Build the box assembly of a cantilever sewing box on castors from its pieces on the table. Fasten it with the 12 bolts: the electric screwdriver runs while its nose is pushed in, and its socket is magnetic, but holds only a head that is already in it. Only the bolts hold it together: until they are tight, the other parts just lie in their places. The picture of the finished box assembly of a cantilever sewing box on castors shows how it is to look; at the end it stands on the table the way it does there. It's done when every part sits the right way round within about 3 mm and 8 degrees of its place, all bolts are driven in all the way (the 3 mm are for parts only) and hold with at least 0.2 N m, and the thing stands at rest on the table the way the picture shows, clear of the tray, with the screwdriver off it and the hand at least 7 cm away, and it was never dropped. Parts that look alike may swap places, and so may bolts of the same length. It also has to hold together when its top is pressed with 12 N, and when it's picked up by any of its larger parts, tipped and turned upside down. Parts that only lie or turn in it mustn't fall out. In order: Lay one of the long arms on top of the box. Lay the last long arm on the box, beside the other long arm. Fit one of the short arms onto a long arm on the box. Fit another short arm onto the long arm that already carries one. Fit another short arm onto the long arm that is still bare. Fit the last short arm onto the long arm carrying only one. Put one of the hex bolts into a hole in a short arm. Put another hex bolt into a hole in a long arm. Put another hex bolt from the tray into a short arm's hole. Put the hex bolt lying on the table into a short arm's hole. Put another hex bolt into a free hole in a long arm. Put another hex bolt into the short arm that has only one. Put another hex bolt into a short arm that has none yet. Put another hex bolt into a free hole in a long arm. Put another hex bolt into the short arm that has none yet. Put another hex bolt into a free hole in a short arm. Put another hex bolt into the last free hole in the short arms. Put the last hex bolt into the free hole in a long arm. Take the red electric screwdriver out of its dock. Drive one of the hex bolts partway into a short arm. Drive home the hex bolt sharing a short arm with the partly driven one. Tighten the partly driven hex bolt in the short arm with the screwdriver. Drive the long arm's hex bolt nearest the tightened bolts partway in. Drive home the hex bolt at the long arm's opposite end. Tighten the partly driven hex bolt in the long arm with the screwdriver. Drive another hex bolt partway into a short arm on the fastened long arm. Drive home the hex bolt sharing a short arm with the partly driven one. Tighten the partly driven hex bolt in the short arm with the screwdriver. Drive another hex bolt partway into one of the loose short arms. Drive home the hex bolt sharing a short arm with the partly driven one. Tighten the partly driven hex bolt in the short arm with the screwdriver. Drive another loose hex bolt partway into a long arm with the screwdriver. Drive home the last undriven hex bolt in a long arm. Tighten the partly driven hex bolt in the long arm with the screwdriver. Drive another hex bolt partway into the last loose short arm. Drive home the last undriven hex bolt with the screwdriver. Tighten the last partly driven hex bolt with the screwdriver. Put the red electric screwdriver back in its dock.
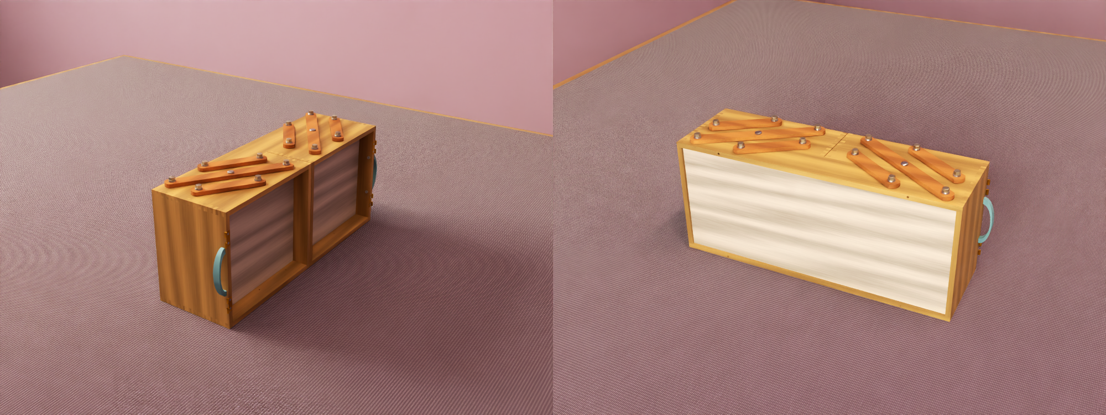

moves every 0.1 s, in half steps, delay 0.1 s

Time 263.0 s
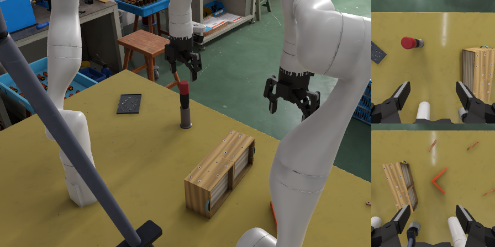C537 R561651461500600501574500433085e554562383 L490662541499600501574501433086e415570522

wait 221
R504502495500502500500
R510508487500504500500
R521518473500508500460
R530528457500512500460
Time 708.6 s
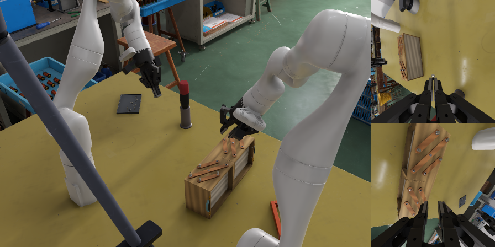C537 R524679484460586532413453518020e559566394 L467681544534572440442567547002e442579527

R481492515511472476500 L540498458479476517500
R482492517508472476500 L541500456479476517500
R481492515508470476500 L544500453478476519500e531504483
R479490517508470476500 L545500451477476517500
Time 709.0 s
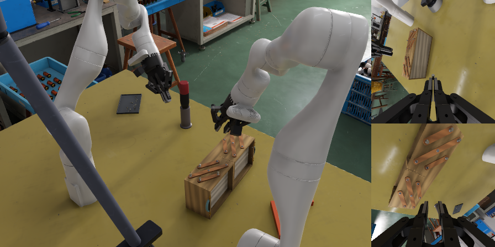C537 R520678488469590531405468495020e554566396 L476681535537567436427564525002e447579524

R479492514508470476500 L545498451477478517500
R478490516507470475500 L542500454477478520500
R481492515505470476500 L542502454477478520500
R479494517504472478500 L542500454477478520500
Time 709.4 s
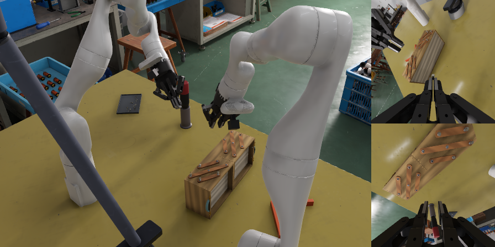C537 R516676491478593530405486473020e549566399 L486681525539561431416555502002e453580521

R483500515505474481500 L545498451477478520500
R482506514504478485500 L543498450476478522500e531506479
R487514513501484488500 L542500452476480522500
R490518510500492493500 L539500452476480522500
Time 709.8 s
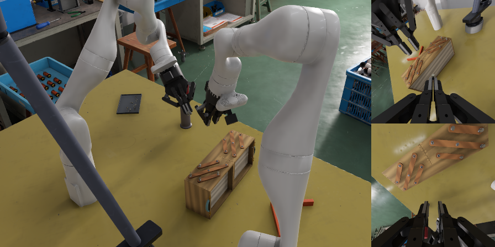C537 R512676494484595529410498456020e545567403 L495681516541556427410539480002e459582518

R495516506 L538500454477482520500
R498510503 L538506456477482520500
L536514460476482522500
R500500500 L531522463477484523500
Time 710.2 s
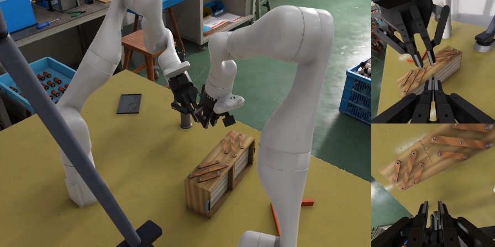C537 R511679496486595528411500454020e544568406 L504682506542549424409520463002e464584515

L525528471480486520500
L519526479485490513500
L511520488491492508500
L506510495496496505500
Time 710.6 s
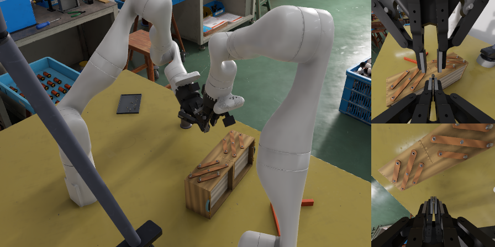C537 R511679496486595529411501454020e544568406 L508687501543544421412503453002e471589516

hold
hold
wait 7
R499502502
R499504502
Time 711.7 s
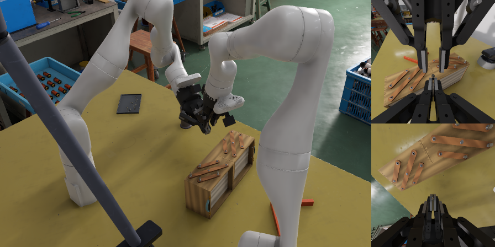C537 R511679496486595529411501454020e544568406 L509688500543544422412501452002e472590516

R498508503500498500493
R499512504
R499516504500500500500
R499514504
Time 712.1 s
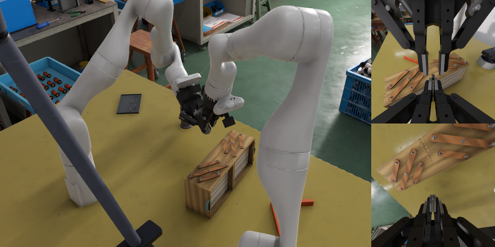C537 R511680496485595529412500453012e545568407 L509688500543544422412501452002e472590516

R498512503
hold
R500504500
hold
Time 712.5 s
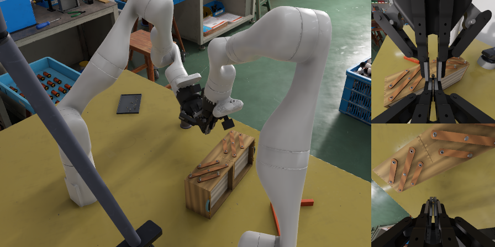C537 R510683497486595528411501454013e544569409 L509688500543544422412501452002e472590516

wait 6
R500500500500500500497
hold
R500500500500500500490
R500500500500500500496
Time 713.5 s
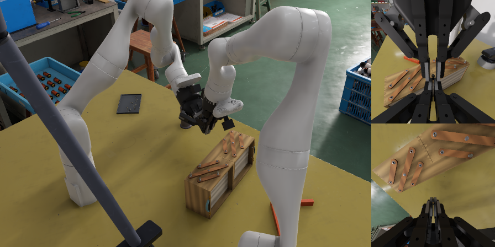C537 R510683497486595529411501454010e544569409 L509688500543544422412501452002e472590516

hold
hold
R500500500500500500497
hold
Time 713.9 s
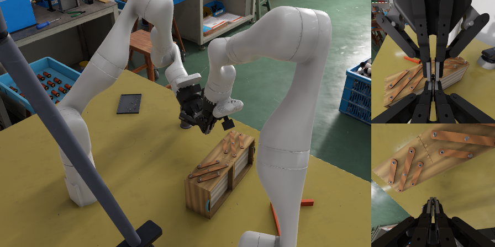C537 R510683497486595529411501454006e544569409 L509688500543544422412501452002e472590516

hold
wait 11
L500500500500500500524
hold
hold
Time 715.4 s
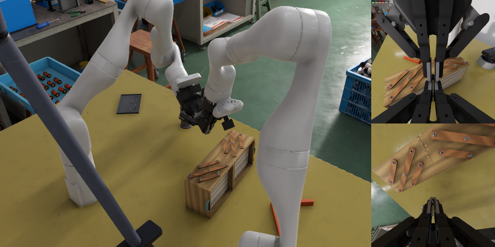C537 R510683497486595529411501454005e544569409 L509688500543544422412501452002e472590516

hold
hold
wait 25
L499500502
R502500497 L496500509
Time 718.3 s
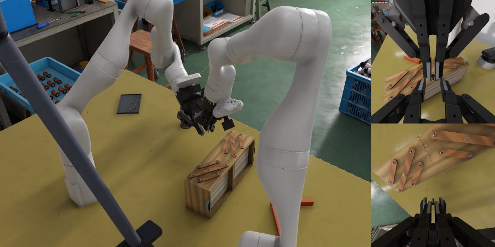C537 R510683497486595529411501454005e544569409 L509688500543544422412501452030e472590516

R506500489 L491500518e502506507
R513502477 L485498526503498502500
R518502463 L480494533508498506500
R525506444 L475482539516498512500
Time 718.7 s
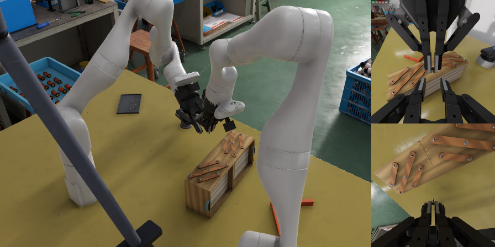C537 R512683495486595529411501454005e545568407 L507688504543545422412501452030e472591517

R532508431 L470476543521498516500
R538512421 L469474544527498518500
R540514425 L467482550530496520500
R531518440 L464488553531496521500
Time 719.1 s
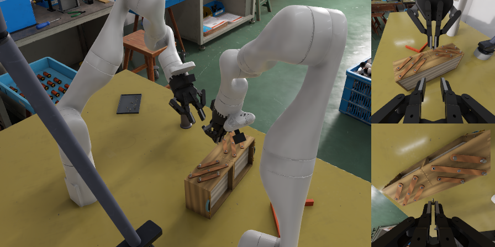C537 R518685481486595529411501454005e546564396 L501684512540560430414499450030e466583511

R519516462 L458498561530496523500e483474457
R509514482 L457502563530496523500
R505508494 L455502562531494521500
R502506497 L452500566531494521500
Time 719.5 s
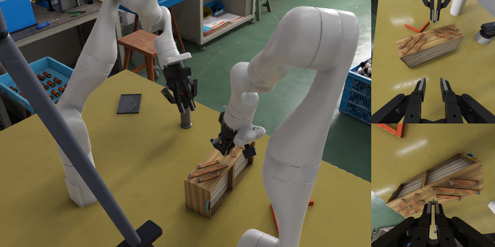C537 R523688472486595529411501454005e547563390 L493683524531579446416497446030e461577503

R501504498 L449500570531492521500
L449500570530492520500e494488468
L449502567530492520500
L447504570530490520500
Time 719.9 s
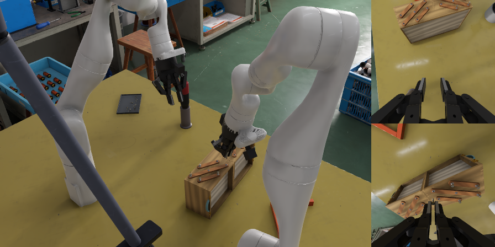C537 R523689472486595529411501454005e548563390 L482683539521592467420497441030e458573496

L446504574530490520500
L443504578528490519500
L442502579527490518500e516508492
L437500585525488519500
